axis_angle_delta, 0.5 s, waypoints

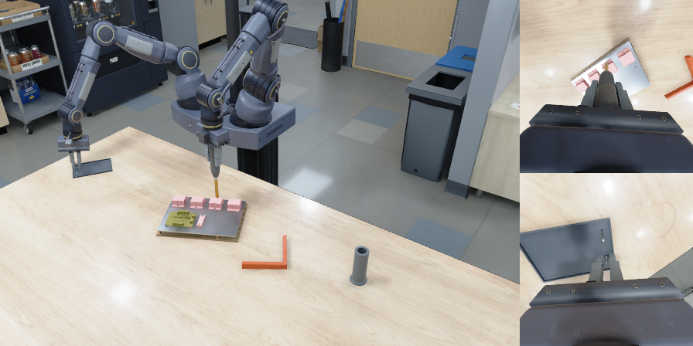R 545 -349 18, 9 -8 -99, 78 -61 12, 11. L 417 269 195, 2 -1 -100, 18 98 -1, 31. Base. Camera 1390 1195 1007, -67 -51 -54, -60 80 -2

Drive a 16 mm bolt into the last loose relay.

right position: 0.0 0.0 0.0; gripper: 0.4
left position: 0.0 0.0 0.2; rotation: -0.62 0.75 0.22 0.1; gripper: 0.0
base: 0.0 0.0 0.0
